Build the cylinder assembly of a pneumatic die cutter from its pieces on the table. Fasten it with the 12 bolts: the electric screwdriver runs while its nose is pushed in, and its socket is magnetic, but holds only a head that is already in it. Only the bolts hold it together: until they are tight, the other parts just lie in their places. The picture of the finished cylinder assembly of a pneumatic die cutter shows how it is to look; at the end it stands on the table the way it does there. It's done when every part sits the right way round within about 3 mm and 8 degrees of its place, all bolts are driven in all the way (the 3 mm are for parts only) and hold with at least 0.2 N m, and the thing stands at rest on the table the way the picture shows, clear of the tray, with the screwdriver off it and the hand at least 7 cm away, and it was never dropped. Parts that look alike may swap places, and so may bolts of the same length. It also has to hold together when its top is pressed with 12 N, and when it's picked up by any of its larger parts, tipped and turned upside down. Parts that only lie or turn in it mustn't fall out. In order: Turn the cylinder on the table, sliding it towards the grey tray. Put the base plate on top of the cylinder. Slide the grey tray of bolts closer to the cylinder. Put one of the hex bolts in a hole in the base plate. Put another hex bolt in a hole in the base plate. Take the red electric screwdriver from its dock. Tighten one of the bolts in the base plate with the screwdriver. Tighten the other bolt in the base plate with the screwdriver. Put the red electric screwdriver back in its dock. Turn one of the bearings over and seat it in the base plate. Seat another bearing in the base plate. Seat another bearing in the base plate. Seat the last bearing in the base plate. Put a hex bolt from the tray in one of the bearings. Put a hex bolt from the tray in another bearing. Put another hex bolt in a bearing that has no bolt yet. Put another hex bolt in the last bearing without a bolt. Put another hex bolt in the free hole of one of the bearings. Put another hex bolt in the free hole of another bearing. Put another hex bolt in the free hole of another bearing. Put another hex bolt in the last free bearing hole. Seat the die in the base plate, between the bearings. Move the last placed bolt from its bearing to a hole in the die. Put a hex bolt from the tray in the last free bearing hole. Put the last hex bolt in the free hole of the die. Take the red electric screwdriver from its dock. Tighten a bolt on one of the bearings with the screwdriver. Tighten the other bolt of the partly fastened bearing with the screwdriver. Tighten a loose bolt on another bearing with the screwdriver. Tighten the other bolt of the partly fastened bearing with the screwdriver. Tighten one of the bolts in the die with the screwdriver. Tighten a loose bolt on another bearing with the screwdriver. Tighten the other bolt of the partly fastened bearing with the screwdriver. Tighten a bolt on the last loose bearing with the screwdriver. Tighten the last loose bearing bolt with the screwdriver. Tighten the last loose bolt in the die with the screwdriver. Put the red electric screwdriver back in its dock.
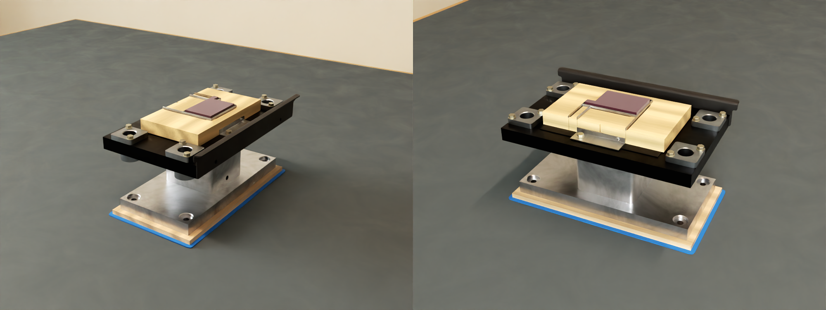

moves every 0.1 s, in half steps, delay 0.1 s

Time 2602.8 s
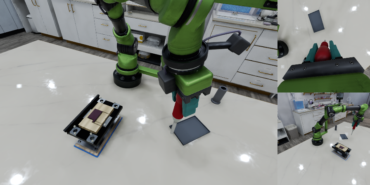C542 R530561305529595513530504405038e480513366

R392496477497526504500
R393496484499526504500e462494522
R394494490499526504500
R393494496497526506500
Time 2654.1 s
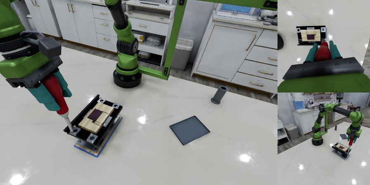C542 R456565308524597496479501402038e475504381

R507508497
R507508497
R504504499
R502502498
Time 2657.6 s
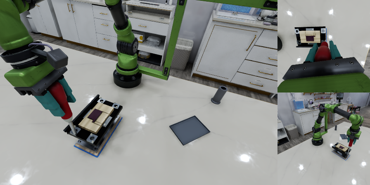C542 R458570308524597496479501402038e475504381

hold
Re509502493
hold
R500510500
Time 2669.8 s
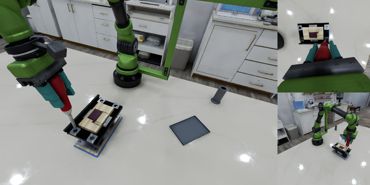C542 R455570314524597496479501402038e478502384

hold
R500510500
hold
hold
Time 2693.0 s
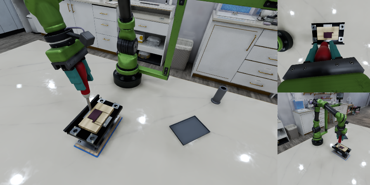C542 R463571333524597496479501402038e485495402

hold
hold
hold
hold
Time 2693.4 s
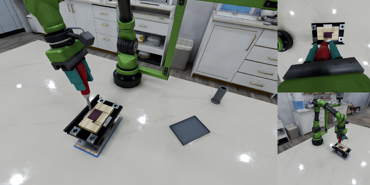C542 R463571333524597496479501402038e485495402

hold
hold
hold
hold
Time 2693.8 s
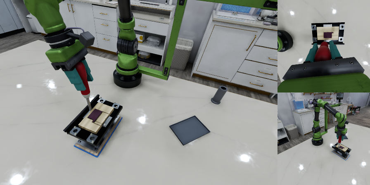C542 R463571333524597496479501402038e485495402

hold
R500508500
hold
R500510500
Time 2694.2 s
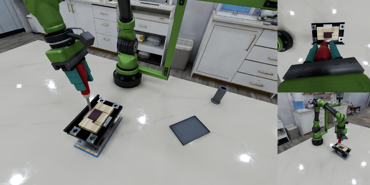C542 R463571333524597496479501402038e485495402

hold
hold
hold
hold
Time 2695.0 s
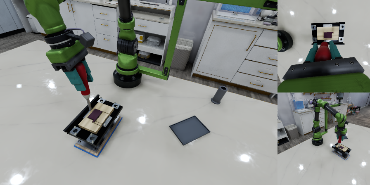C542 R463572333524597496479501402038e484495402

hold
hold
R500510500
hold
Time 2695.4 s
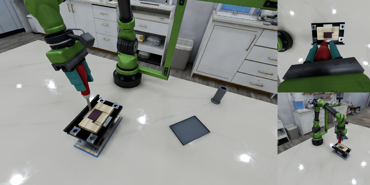C542 R463572333524597496479501402038e484495402

hold
hold
hold
hold
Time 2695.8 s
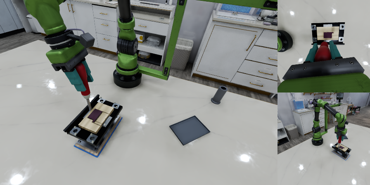C542 R463572333524597496479501402038e484495402

R500510500
hold
hold
hold
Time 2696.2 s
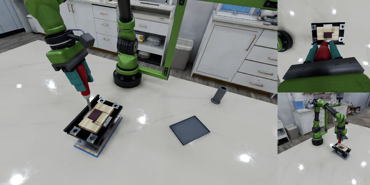C542 R463572333524597496479501402038e484495402

hold
hold
R500510498
hold
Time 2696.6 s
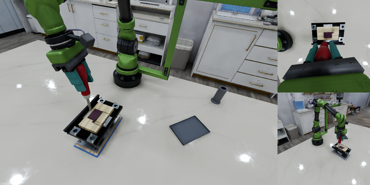C542 R463572333524597496479501402038e484495402

hold
hold
R500508500
hold
R500510500
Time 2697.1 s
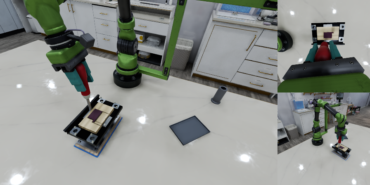C542 R463572333524597496479501402038e484495402

hold
hold
hold
hold
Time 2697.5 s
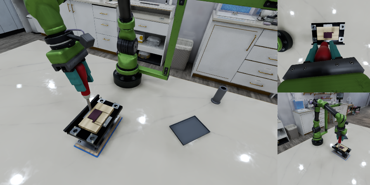C542 R463572333524597496479501402038e484495402

hold
hold
hold
hold
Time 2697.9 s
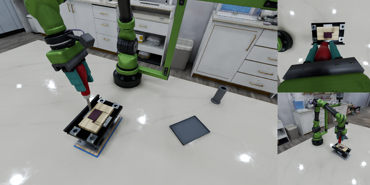C542 R463572333524597496479501402038e484495402

hold
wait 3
R500506500
R500490500
R502472502
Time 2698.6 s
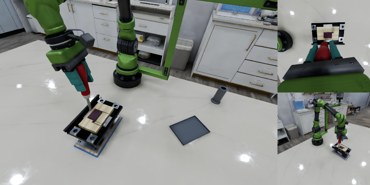C542 R463572333524597496479501402038e484495402

R506460513
R512456526
R520472548
R525490565
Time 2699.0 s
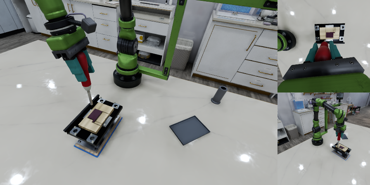C542 R465564337524597495479500402038e486494407

R522500559
R517504545500500500500
R510508526
R502510511
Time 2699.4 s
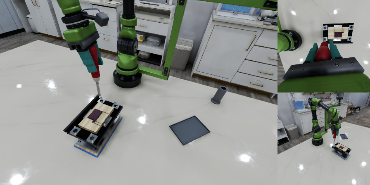C542 R469564349524597495479500402038e491494419

R499506504
R500502502
hold
R502500500
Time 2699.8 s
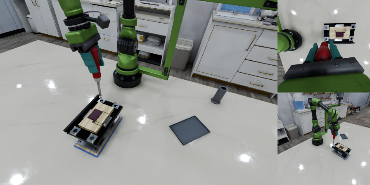C542 R469566350524597495479500402038e491494420

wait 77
R500500502
R500504502
R498506502
R498506502
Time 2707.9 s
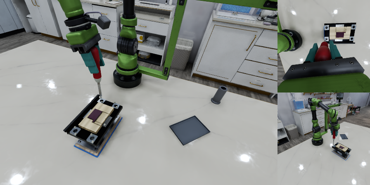C542 R470566350524597495479500402038e491494420

R498502500
R498500500
hold
hold
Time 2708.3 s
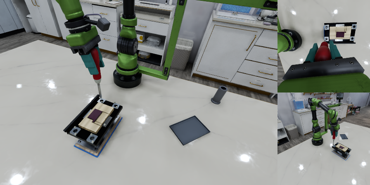C542 R469568350524597495479500402038e491494420

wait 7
R500502500
R500506500
R500510500
R500512500
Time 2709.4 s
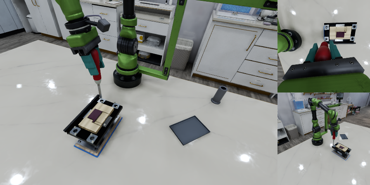C542 R469568350524597495479500402038e491494420

hold
hold
R500506500
R500508500
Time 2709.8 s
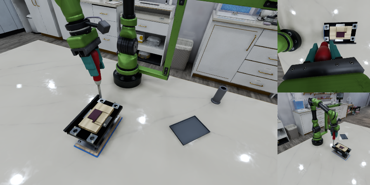C542 R469569350524597495479500402038e491494420

hold
R500508500
R500508500
R500508500
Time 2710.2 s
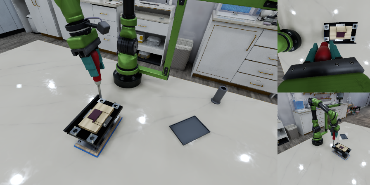C542 R469569350524597495479500402038e491494419

R500510502
hold
hold
R500508500
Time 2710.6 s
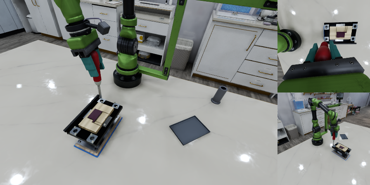C542 R469570350524597495479500402038e491494419

hold
hold
R500510500
hold
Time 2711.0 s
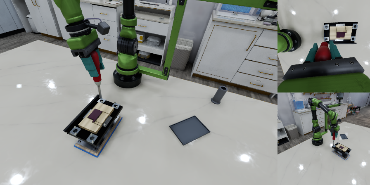C542 R469570350524597495479500402038e491494419

hold
hold
hold
hold
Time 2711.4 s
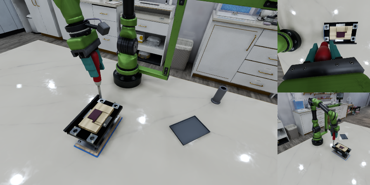C542 R469570350524597495479500402038e491494419

hold
hold
hold
hold
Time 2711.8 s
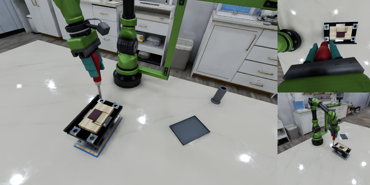C542 R469570350524597495479500402038e491494419

hold
R500510500
hold
hold
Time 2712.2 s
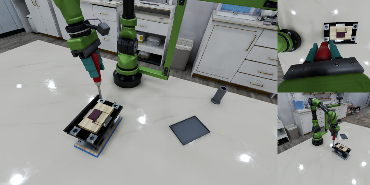C542 R469570350524597495479500402038e491494419

hold
hold
R500510502
hold
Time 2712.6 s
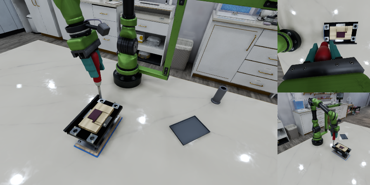C542 R469570350524597495479501402038e491494419

hold
hold
hold
hold
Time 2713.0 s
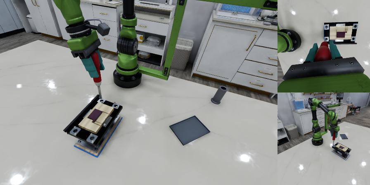C542 R469571350525597495479500402038e491494419

hold
R500510500
hold
hold
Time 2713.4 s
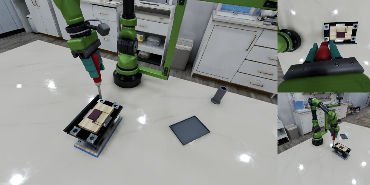C542 R469571350525597495479500402038e491494419

hold
hold
hold
R500510500
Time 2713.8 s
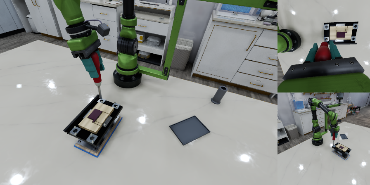C542 R469571350524597495479500402038e491494419

hold
hold
hold
hold
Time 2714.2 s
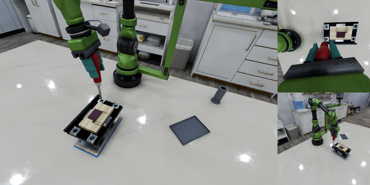C542 R469571350524597495479500402038e490494419

hold
hold
hold
hold
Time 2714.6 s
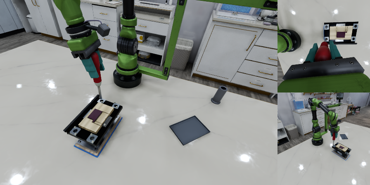C542 R469571350524597495479500402038e490494419

hold
hold
hold
hold
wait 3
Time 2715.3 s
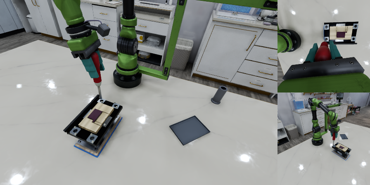C542 R469571350524597495479500402038e490494419

hold
hold
hold
hold
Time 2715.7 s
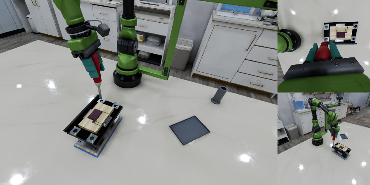C542 R469571350524597495479500402038e490494419

hold
R500500502
R500482502
R503474492
R513474474
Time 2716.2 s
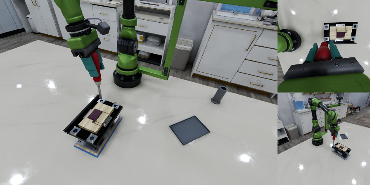C542 R469570350524597495479500402038e491494419

R516484468
R510494475
R507500485
R503502492
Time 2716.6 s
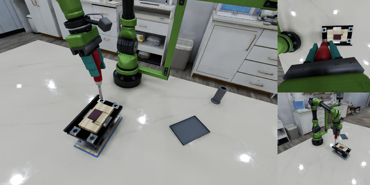C542 R471566345524597495479500402038e490493417

R500502498
hold
R500500500
hold
